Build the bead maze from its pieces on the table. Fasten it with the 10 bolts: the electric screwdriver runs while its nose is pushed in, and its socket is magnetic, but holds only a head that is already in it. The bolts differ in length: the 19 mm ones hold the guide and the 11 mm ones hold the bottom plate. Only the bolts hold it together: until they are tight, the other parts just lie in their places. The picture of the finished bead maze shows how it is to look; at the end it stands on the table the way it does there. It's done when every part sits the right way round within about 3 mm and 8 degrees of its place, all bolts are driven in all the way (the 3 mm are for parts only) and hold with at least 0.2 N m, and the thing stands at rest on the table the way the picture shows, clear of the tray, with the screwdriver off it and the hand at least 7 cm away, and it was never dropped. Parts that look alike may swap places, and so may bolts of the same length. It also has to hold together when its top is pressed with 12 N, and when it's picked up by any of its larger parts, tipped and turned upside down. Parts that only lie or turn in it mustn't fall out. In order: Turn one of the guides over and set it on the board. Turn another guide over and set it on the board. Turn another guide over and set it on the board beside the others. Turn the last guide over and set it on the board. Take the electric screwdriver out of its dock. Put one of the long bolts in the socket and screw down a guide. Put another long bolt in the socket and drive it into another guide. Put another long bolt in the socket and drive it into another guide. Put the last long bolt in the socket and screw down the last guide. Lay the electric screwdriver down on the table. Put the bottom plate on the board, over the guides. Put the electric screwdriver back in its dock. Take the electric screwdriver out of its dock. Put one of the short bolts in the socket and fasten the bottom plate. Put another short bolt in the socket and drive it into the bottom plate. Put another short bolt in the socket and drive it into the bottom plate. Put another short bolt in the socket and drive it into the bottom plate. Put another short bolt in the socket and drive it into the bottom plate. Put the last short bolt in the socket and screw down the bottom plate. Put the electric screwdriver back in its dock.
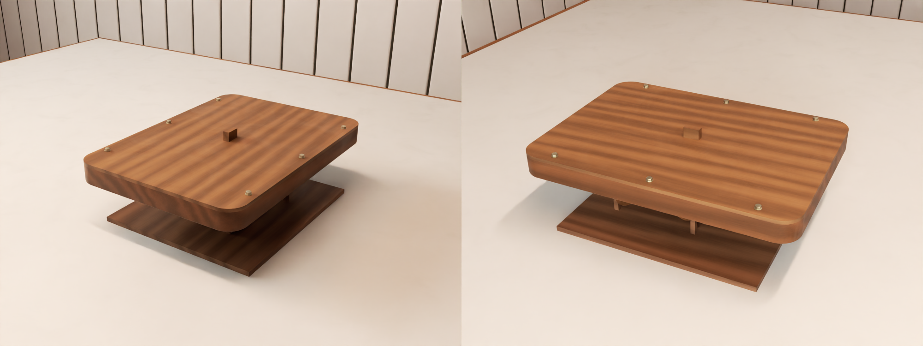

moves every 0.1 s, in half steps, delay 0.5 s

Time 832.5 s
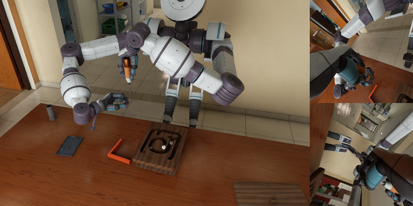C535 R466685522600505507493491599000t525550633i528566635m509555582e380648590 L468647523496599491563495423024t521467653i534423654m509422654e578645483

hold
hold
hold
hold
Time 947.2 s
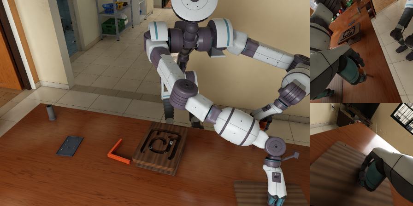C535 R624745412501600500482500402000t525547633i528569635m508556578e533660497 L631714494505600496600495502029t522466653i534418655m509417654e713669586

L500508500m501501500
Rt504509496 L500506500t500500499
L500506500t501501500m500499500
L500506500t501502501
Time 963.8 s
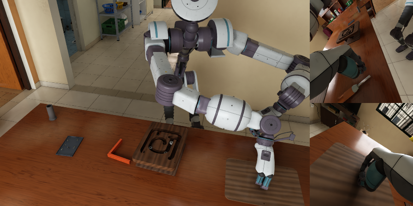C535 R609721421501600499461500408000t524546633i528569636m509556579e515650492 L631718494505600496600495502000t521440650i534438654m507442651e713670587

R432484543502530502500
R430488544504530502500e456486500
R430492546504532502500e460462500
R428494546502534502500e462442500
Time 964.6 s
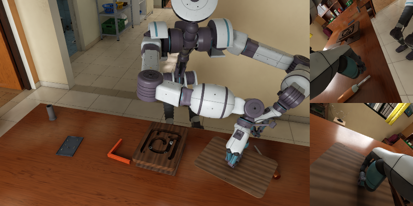C535 R583710437501600499428500431000t524546633i528569636m509556579e494643490 L631718494505600496600495502000t521440650i534438654m507442651e713670587

R426504546504534502500e469436512
R430496544502534500500e473426515
R428502544502534502500e475430517 Le500500500
R428498542502532502500e469444518
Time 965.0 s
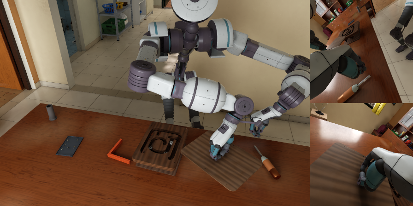C535 R569709447501600498414500449000t524546633i528569636m509556579e486631491 L631718494505600496600495502000t521440650i534438654m507442651e713670587

R424506548504532502500 Le500512498
R426492544502534500500
R424494544502534500500
R422506548504532502500
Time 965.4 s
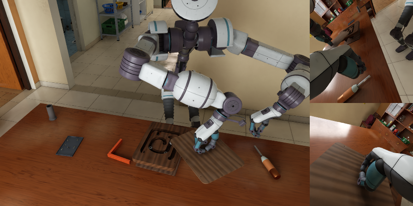C535 R554709456501600498405501470000t524546633i528569636m509556579e478618493 L631718494505600496600495502000t521440650i534438654m507442651e713669587

R428500544502532502500
R430500546502532502500
R434500543502532500500
R436502541502530500500
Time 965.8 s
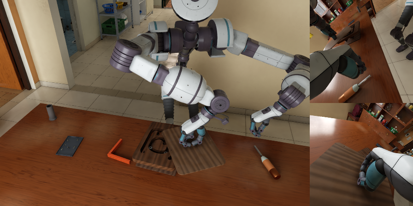C535 R539709465501600498400501492000t524546633i528569636m509556579e469610496 L631718494505600496600495502000t521440650i534438654m507442651e713669587

R440506537500526500500e447502523
R446510535500524502500 Le500500498
R455512528500520500500i501490494e463506518
R463522526502516500500 Le502514498
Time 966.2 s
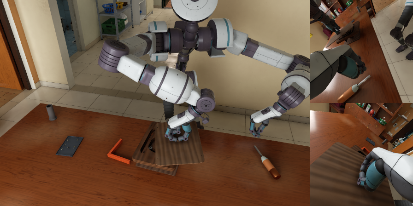C535 R524710474500600499401501514000t524546633i528569636m509556579e456611500 L631718494505600496600495502000t521440650i534438654m507442651e713670587

R475508511500512500500e481498511
R479522515502510502500 L498508504e502512498
R490508503e496498504
R492520506 Le500512498
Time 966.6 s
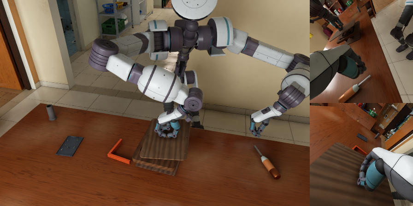C535 R513711482500600498405501532000t525546633i528569636m509556579e444612505 L631718494505600496600495502000t521440650i534438654m507442651e713668587

R500504500e500496500
R502502500500502500500
R498510504
hold
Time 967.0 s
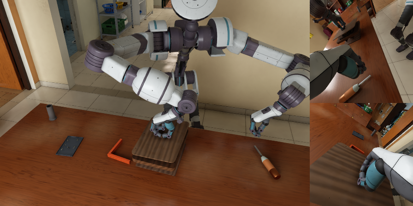C535 R507714485500600498408501540000t524546633i527569636m509556579e439614508 L631718494505600496600495502000t521440650i534438654m507442651e713668587

hold
hold
hold
hold
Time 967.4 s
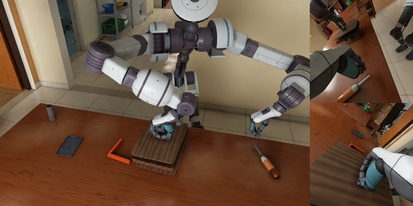C535 R507717485500600498409500541000t524546633i527569636m509556579e439616508 L631718494505600496600495502000t521440650i534438654m507442651e713670587

R500500500
hold
hold
hold
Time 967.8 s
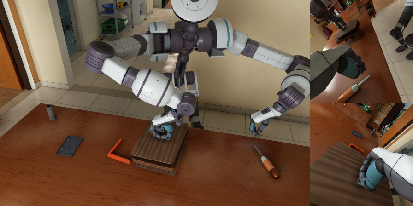C535 R507717485500600498409501541000t524546633i527569636m509556579e438616508 L631718494505600496600495502000t521440650i534438654m507442651e713670587

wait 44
R500502500500498502500
R500506498
R502512496500496504500
R502514496502496506500
R502514498
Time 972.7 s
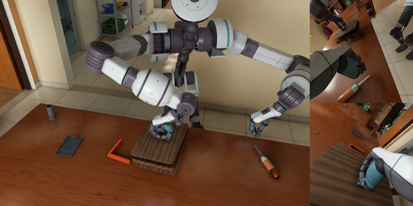C535 R507717485500600498409501541000t524546633i527569636m509556579e438616508 L631718494505600496600495502000t521440650i534438654m507442651e713670587

R500512500
R500508500
hold
R500500500
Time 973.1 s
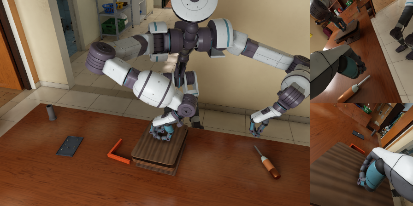C535 R507718485498600499408499539000t524546633i527569636m509556579e440617507 L631718494505600496600495502000t521440650i534438654m507442651e713670586

hold
hold
hold
hold
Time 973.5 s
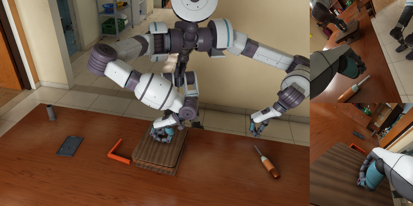C535 R507721485496600499408497538000t524546633i527569636m509556579e442618506 L631718494505600496600495502000t521440650i534438654m507442651e713670586

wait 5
R502500502500498500500
R504502502
R502504502
R500504502
R500504502
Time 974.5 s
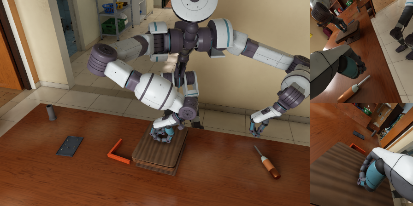C535 R507721485496600499408497538000t524546633i527569636m509556579e442618506 L631718494505600496600495502000t521440650i534438654m507442651e713670587

R500504500
hold
hold
hold
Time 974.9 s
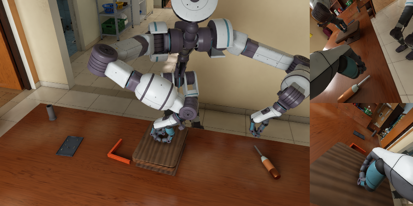C535 R507721485496600499407497537000t524546633i527569636m509556579e442618505 L631718494505600496600495502000t521440650i534438654m507442651e713670587

hold
Rt502507497i502491494
Rt502505498i502493495
R500500500t501504499i501494496
R500502500
Rt501503499i501495497
R498502502
Rt500505498i501497499 Lt503492496i497507497
R498504502 Lt503497498i497504498m501500500
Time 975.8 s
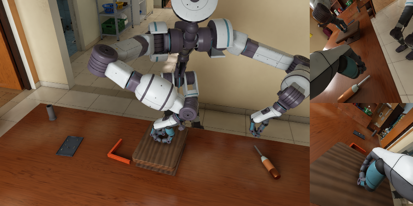C535 R507722485496600499407497537000t525546633i528568636m509556579e442619505 L631718494505600496600495502000t521440650i534438654m507442651e713670587

R498504498 Lt502500500i497504498m501499501
R500502496m500500501
R502500496 Lt502500500i498505497m500499501
R504502500t501504498 Lt502501501i498505498m500498502
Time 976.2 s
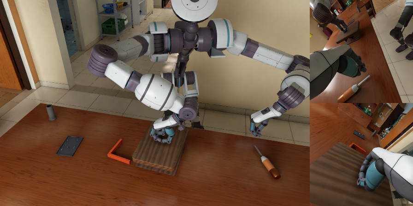C535 R507722485496600499407497537000t525544634i528567634m509556579e442619505 L631718494505600496600495502000t521427644i533444652m507447648e713670586

R504502502i500497499 Lt502499500
R502502506 Lt503497499i499506498m500499501
R498500506t500503499m500500501 Lt502503501i499503498m501496502
Lt502505502i499501499m501495503
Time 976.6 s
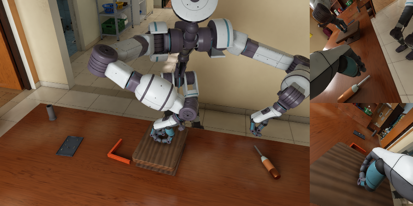C535 R507722485496600499407497537000t524546633i528567635m509556579e442619505 L631718494505600496600495502000t522427644i533443652m507448647e713670587

R498502502
R500502498 Lt502496498i498505498m500499501
Li498506498
hold
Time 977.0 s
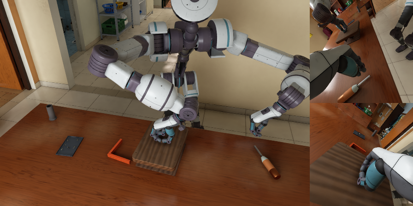C535 R508722485496600499407497537000t525546633i528568635m509556580e442619505 L631718494505600496600495502000t521428645i533443652m507448647e713670586

R500500500 Lt503496498i499505498
Lt502497499i499504498m500498502
Lt502498499
Li498503499m501497502
Lt502501500i499502499
Lt502500500
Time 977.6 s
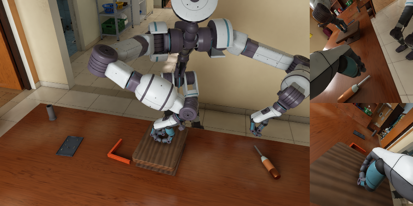C535 R507722485496600499407497537000t524546633i528568635m509556581e442619505 L631718494505600496600495502000t521430646i532443652m507448648e713670587

hold
Lt502496498i498504498m500498501
Lt502497498
Lt502496498
Lt503494497i499505498m500499501
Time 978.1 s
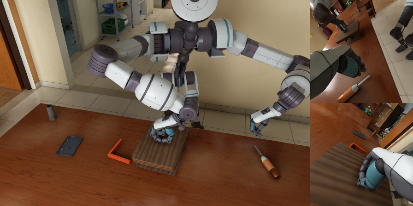C535 R507722485496600499407497537000t524546633i528568635m509556581e442619505 L631718494505600496600495502000t521430645i532443651m507448647e713670587

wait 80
R500504500t500503499i500497499 Lt503496498i498504498m500498501
Rt500501500i500499500 Lt501509503i500494501m501488505
Rt500499500i500501500 Lt501530508i503475504m502468508
Lt499548509i503460504m502455508
Rt500499500i500501500 Lt499548509i502461504m502459508
Rt500498500i500502500 Lt499547510
Rt500496500i499505500m500499505 Lt499539507i499478501m501473508
Rt500493500i499509500m500499508 Lt500516501m500490501
Rt500493500i499509500m500499509 Lt500509500
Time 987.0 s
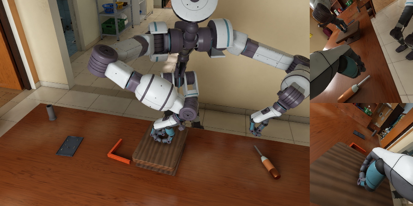C535 R507722485496600499407497537000t524545634i528568635m509556581e442619505 L631718494505600496600495502000t522430644i532440651m507444645e713670587

Ri499506500m500500507 Li500499500
Rt500498500
Rm500500502
Rm500500501
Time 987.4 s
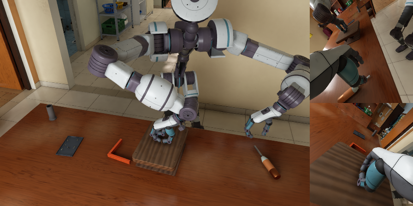C535 R507723485496600499407497537001t524542634i527572635m509555583e442619505 L631718494505600496600495502052t522476653i534402655m509406654e713670587

Rm500500501
hold
L500496498
L502490492
R500496500 L505488480500498500500
R498490500 L506490468502496502500
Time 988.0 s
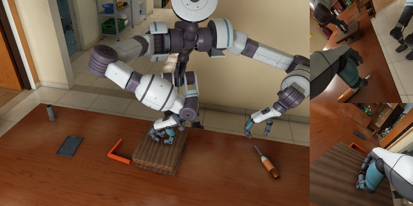C535 R507723485496600499407497537010t524537633i526580635m509554592e442619505 L631718494505600496600495502062t521483653i533401654m509401654e713670587

R498474500 L508496454502494502500
R498458500 L511502443502492502500
R498440500500498500500 L513506437502492502500
R492430498500494500500 L513508437500492502500
R476428495500486500500e471456527 L513508437500492502500
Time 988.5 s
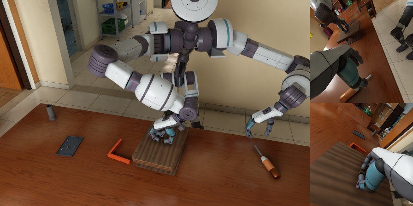C535 R507722485496600499407497537010t524537633i526580635m509554593e442619505 L632716491505600496600495503062t521483653i533401654m509401654e713670585

R460434492500476500500 L513508437500492502500
R439442491502464500500 L513506437500492502500
R427450488502454500500 L511508439502492502500
R419452486500452498500e416480574 L509510441502492502500
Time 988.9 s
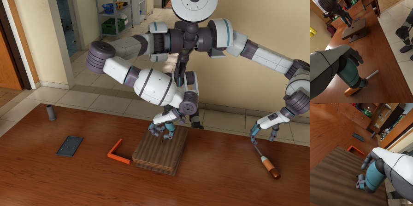C535 R507712485497600499407497536010t524537633i526580635m509554593e440616507 L634717480503600499600497508062t521483653i533401654m509401654e709673578

R419454486500450498500 L509514449500494500500
R419454486500450500500 L508522464498496500500
R417454488500450500500 L505528476498496500500
R419454488500450498500e405530607 L501538488
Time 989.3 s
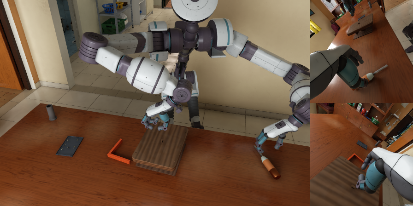C535 R498699483497600499402497517010t524537633i526580635m509554593e431608514 L637718467501600500599499513062t521483653i533401654m509401654e704676570

R419454488500450498500e409548611 L500540496
R423456490498454500500 L500542500
R431460491498460500500e433562596 L500536500
R450470493498470500500 L500530500
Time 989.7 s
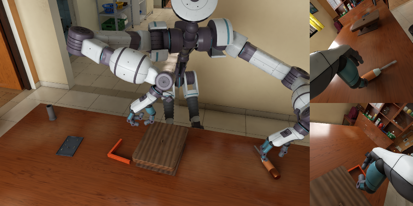C535 R481690480499600499402499482010t524537633i526580635m509554593e413605531 L638722458500600501598500517062t521483653i533401654m509401654e700677563

R466484494500480500500 L500520498
R484492495
R496498498500496500500
hold
